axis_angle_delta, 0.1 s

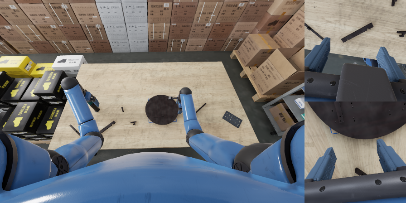R 531 -232 128, 0 0 -100, 100 3 0, 80. L 485 416 295, 1 0 -100, 0 -100 0, 94. Base. Camera 97 -2 994, 50 -1 -87, -2 -100 0

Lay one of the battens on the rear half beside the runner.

right position: 1.1 -4.5 1.1; rotation: -0.47 0.07 0.88 0.6
left position: 0.0 0.0 0.0
base: 0.0 0.0 0.0
